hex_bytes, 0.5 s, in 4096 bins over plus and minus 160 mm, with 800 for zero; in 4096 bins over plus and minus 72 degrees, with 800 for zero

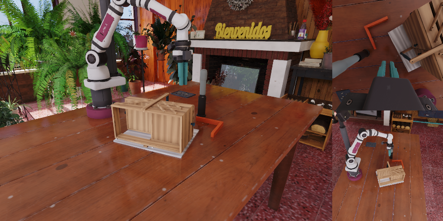R 74 201 867, 3 100 -7, -85 -1 -52, 11. Camera 395, 0 36 93, 100 1 0

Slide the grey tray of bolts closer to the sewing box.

3CF4439178127E6757DD7
